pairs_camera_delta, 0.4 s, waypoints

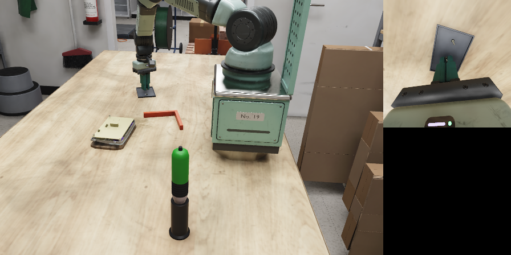R -211 -186 1468, -3 88 47, -78 28 -56, 6. Camera 563, 3 -88 -47

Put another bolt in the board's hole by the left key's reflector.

position x=-1 y=+6 z=+4 rotation rx=+0.1 ry=+0.0 rz=+0.1 grip=-6
